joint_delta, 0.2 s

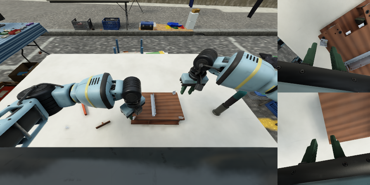R joints 97 48 -83 98 -99 89 50, 507 -269 172, 1 -1 -100, 1 100 -1, 34. L joints 88 19 -85 108 70 -94 -48, 388 26 128, 0 0 -100, 69 -72 0, 34. Torso joints 462. Base. Camera 154 0 613, 62 0 -78, 0 -100 0

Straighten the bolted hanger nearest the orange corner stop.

L495503499500495507502500 B500500500
